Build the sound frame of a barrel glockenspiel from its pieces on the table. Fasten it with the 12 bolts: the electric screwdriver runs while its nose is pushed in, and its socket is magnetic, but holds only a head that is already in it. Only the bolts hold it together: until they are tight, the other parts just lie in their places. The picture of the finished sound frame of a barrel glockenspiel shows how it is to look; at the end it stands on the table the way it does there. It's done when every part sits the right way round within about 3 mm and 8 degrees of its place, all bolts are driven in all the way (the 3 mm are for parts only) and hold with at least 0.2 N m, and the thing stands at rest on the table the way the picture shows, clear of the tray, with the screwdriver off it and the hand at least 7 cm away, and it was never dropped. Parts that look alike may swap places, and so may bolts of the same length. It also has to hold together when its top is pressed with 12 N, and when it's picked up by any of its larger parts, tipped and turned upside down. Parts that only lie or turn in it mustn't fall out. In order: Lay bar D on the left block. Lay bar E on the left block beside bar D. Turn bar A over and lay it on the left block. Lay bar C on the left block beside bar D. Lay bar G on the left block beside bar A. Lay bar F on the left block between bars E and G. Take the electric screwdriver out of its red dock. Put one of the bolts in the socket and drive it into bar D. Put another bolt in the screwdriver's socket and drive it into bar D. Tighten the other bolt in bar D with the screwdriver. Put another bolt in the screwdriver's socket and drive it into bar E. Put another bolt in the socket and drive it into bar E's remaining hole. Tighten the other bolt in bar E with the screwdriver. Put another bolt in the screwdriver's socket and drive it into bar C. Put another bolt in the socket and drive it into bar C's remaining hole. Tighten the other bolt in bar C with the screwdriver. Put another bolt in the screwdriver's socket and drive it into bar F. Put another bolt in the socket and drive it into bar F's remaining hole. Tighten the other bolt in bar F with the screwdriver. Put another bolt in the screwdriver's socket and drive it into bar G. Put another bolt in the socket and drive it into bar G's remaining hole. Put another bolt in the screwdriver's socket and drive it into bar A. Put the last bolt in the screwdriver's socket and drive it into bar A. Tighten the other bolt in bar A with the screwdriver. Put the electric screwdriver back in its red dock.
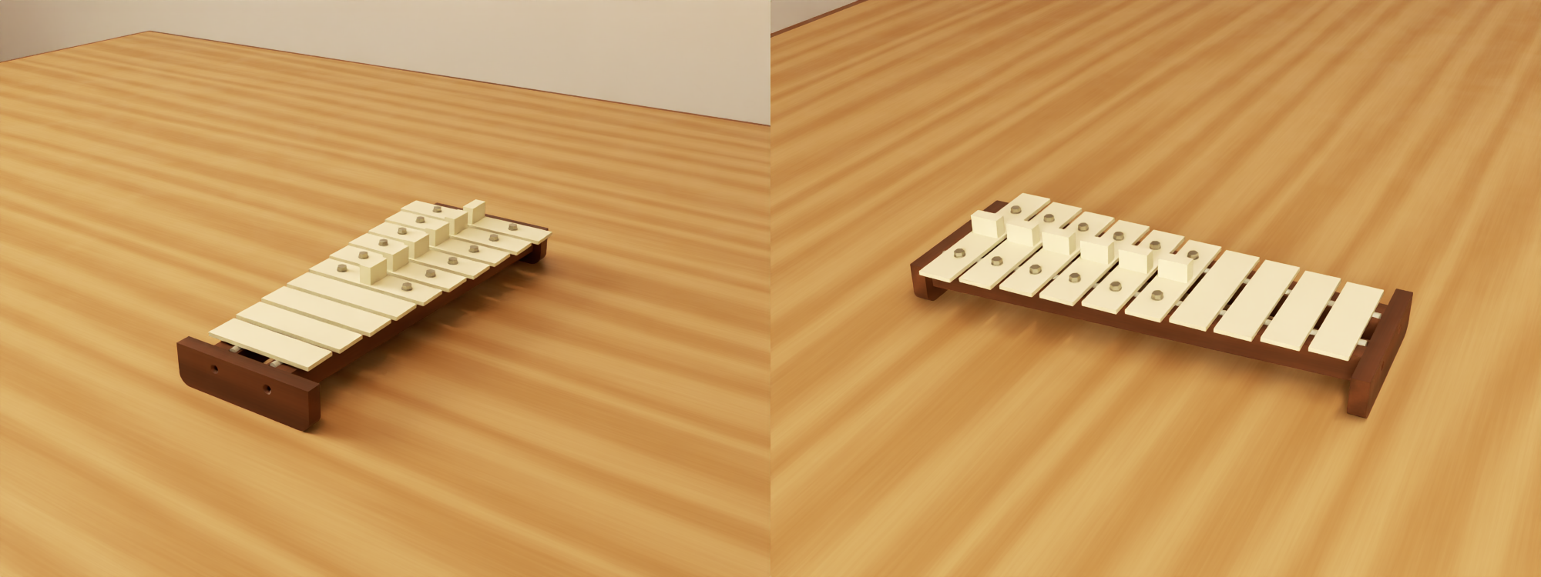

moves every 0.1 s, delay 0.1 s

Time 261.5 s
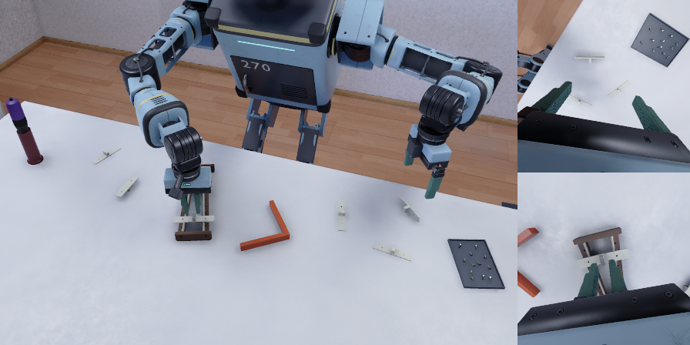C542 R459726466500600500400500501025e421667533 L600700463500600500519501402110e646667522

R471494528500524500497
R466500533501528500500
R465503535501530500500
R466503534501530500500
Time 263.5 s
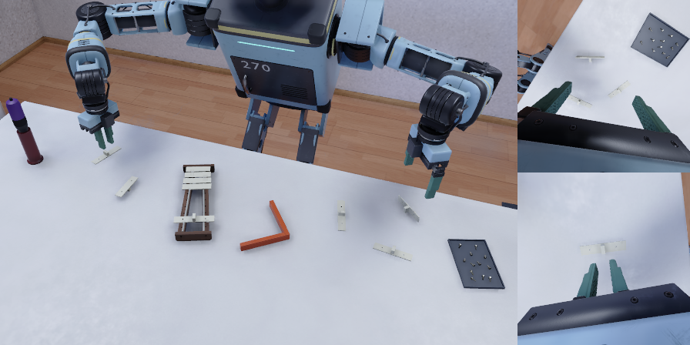C542 R385731538500600500559500581022e374665613 L600700464500600500519500402110e646667522

R495517505501504500500
R499514501
R500509500500500501500
hold
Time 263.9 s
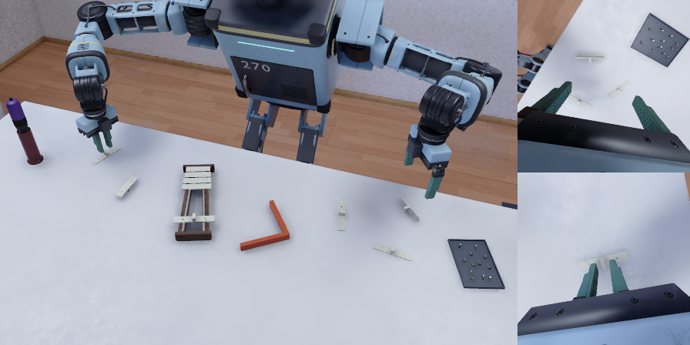C542 R384737539500600501562499578022e374666613 L600700463500600500519501402110e646667522

R501501500500500500500
R500500500
hold
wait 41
R500503500
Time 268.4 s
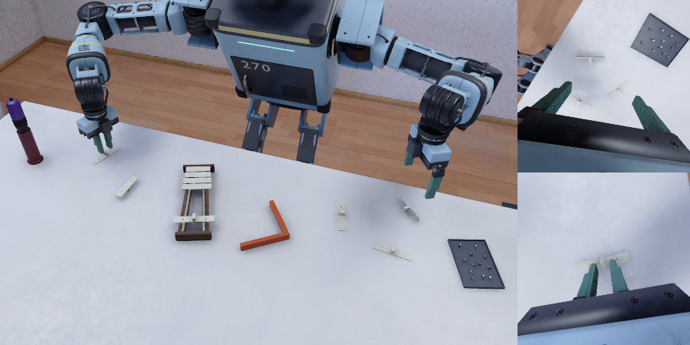C542 R384737539500600501562499578022e374666613 L600700463500600500519500402110e646667522

R500507499
R500509499
R499509500
R499506500499501500500
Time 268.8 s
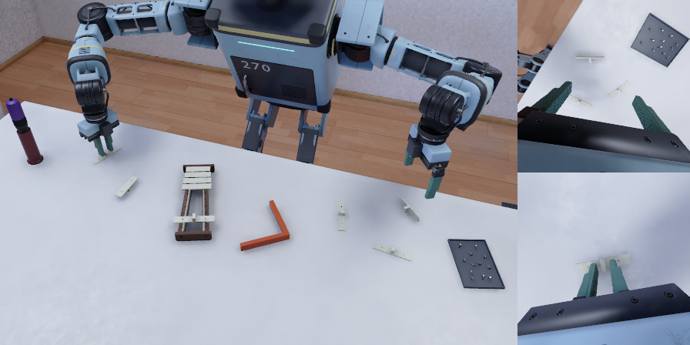C542 R384741539500600501562499578022e374667612 L600700463500600500519500402110e646667522

hold
R500500500500500500500
R500500500500500500478
hold
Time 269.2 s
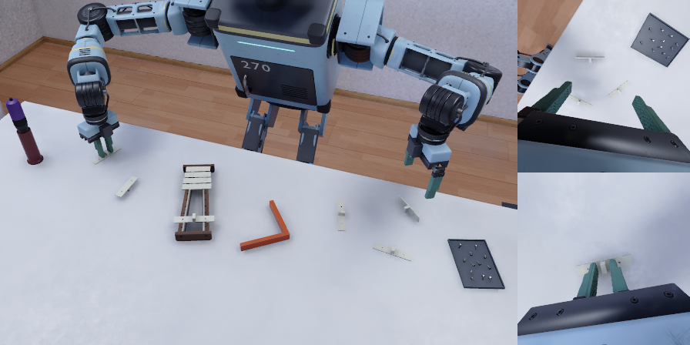C542 R383741539500600500563500578014e374667612 L600700463500600500519500402110e646667522

hold
hold
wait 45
R500497500
R501491500
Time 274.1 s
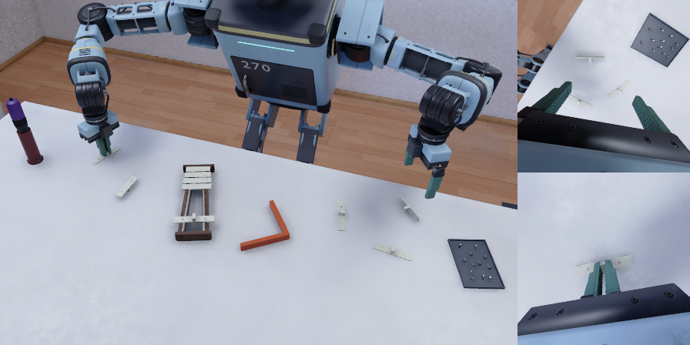C542 R383741539500600500563500578007e374667612 L600700463500600500519500402110e646667522

R501481499e500492501
R502473498
R507471493500502500500
R516475487501505500500
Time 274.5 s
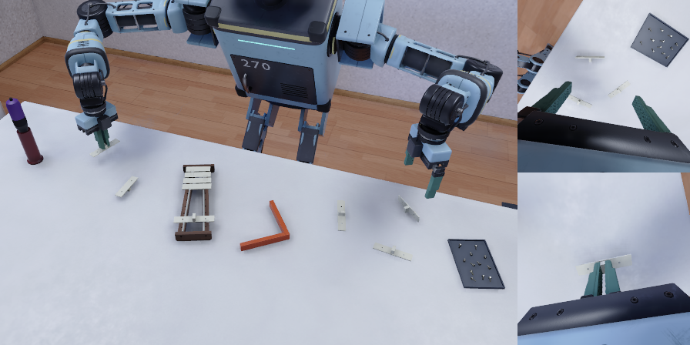C542 R385731537500600500564500577007e374664612 L600700464500600501519501402110e646666522

R525483478501508500500
R532492470500510500500
R536496466500512500500e502504459
R537497466500512500500
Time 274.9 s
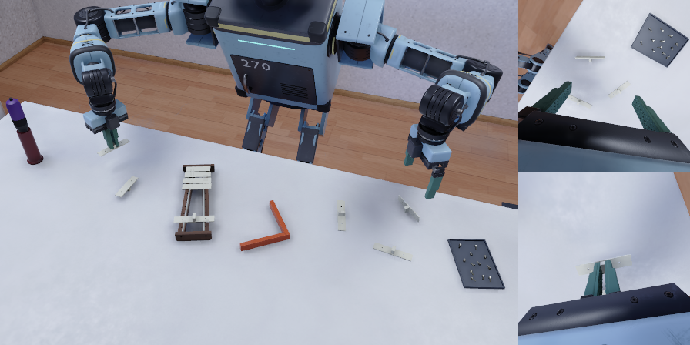C542 R398726525500600501575500567007e374666598 L600700463500600500519500402110e646667522

R537498466500512500500
R537498465499512500500
R537500466499512500500
R537499467500512500500
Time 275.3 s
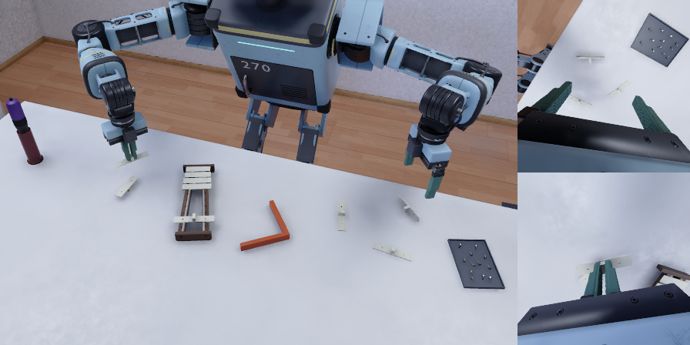C542 R415725510499600501586500551007e379668578 L600700463500600500519500402110e646667522

R536499467500511500500e520501458
R536499467499511500500
R537499466499512500500
R538499466500512500500
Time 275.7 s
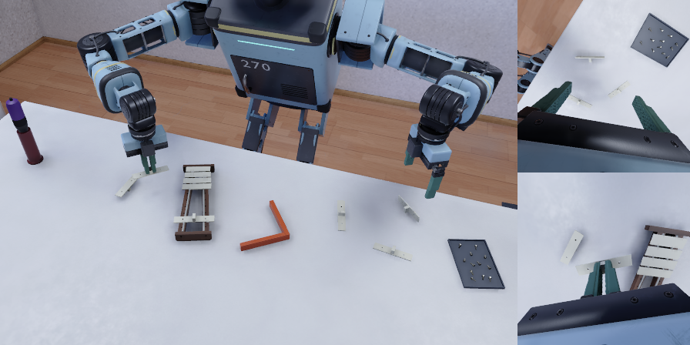C542 R431725496499600501594500535007e390670560 L600700464500600501519501402110e646666522

R537498466500512500500
R537498467500512500500
R537497467499512500500
R536497467499511500500
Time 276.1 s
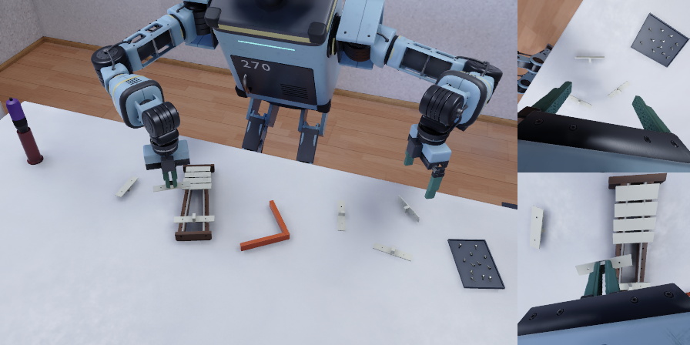C542 R448724481500600501599500517007e405670544 L600700463500600500519500402110e646666522

R532501471499510500500
R525505477499508500500
R516512485500505500500
R508518493500503500500
